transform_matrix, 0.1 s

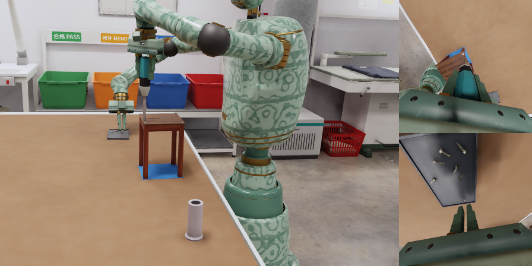R 545 -262 47, -1 50 -87, -100 -3 0, 7. L 488 192 356, 0 -1 -100, 80 -60 0, 34. Base. Camera 620 1620 588, -21 -94 -28, -98 21 5
right matrix: 0.030 -0.999 -0.014 0.545 -0.865 -0.033 0.501 -0.262 -0.501 -0.003 -0.865 0.047; gripper: 0.007
left matrix: 0.601 0.799 0.000 0.488 0.799 -0.601 -0.008 0.192 -0.007 0.005 -1.000 0.356; gripper: 0.034
base: 0.000 0.000 0.000

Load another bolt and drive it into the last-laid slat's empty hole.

right matrix: 0.031 -0.999 -0.014 0.545 -0.865 -0.033 0.501 -0.262 -0.501 -0.003 -0.865 0.047; gripper: 0.009
left matrix: 0.602 0.799 0.000 0.488 0.799 -0.602 -0.006 0.192 -0.005 0.004 -1.000 0.356; gripper: 0.000
